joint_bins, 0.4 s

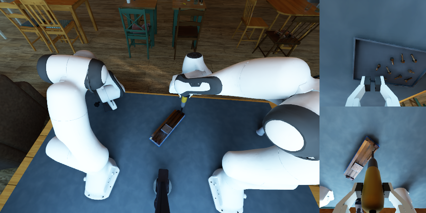R joints -7 -5 39 135 5 50 27, 476 -98 259, -1 0 -100, 3 -100 0, 35. L joints 10 27 -18 138 26 18 -78, 531 457 32, 0 0 -100, 73 68 0, 8. Camera -87 7 904, 58 5 -81, 9 -100 0

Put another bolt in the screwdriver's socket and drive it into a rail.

137 141 139 94 118 152 155 0 113 128 138 127 112 127 75 28
